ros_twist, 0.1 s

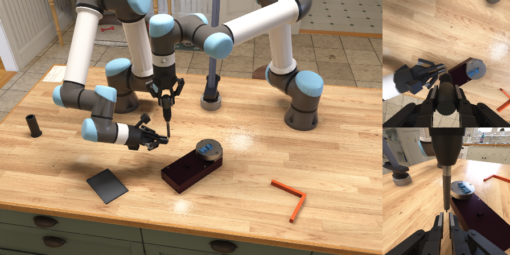R 414 -143 119, -45 77 -45, 86 50 0, 10. L 399 -118 296, 2 1 -100, -30 95 0, 30. Camera 1408 142 1025, -76 -13 -64, -16 99 -1

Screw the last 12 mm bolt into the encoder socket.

right_twist: {linear: {x: 0.028, y: -0.107, z: 0.081}, angular: {x: 0.07, y: 0.11, z: -0.09}}
right_gripper: {position: 0.020}
left_twist: {linear: {x: -0.007, y: 0.103, z: 0.019}, angular: {x: 0.00, y: 0.00, z: -0.52}}
left_gripper: {position: 0.000}
